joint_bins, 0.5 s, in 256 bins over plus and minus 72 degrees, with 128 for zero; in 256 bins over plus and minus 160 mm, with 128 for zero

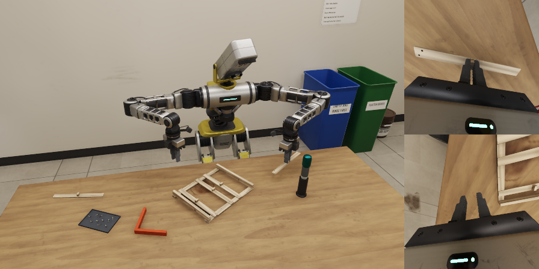R joints 102 83 -98 126 -86 92 -80, 329 -329 122, 0 1 -100, 84 55 1, 24. L joints 87 58 -93 117 -94 85 -86, 390 228 65, 1 0 -100, -58 82 0, 7. Torso joints 315. Base. Camera 1522 -379 931, -86 13 -50, 17 98 -4

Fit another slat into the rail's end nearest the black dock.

128 128 128 128 128 128 128 55 130 93 129 117 130 130 209 1 127 128 128 128
